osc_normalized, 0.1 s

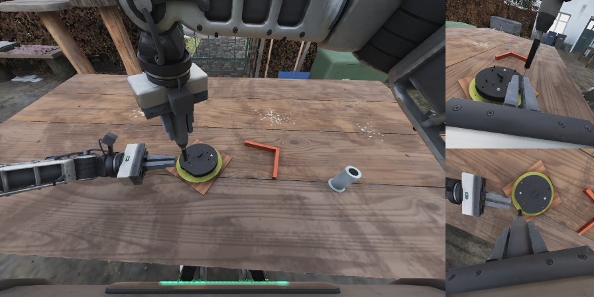R 355 93 228, 6 10 -99, 58 -81 -4, 31. L 367 151 92, 16 -98 -13, -99 -17 0, 7. Base. Head 0 50. Camera 117 0 450, 64 0 -77, 0 -100 0

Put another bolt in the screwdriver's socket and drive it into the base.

[0.011, -0.072, -0.064, 0.030, -0.021, -0.001, 0.62, 0.069, -0.007, -0.047, 0.106, 0.016, -0.002, 0.93, 0.000, 0.000, 0.000, 0.000, 0.000]
